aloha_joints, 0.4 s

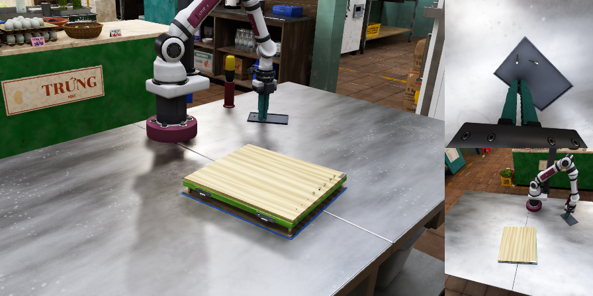R joints -69 38 118 -7 27 79, 121 326 19, 0 0 -100, 30 95 0, 6. Camera 1113 -875 559, -65 65 -40, 70 71 2
[-1.210, 0.667, 2.066, -0.114, 0.476, 1.384, 0.07]

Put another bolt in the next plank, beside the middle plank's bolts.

[-1.004, 0.560, 2.088, -0.041, 0.613, 1.262, 0.00]
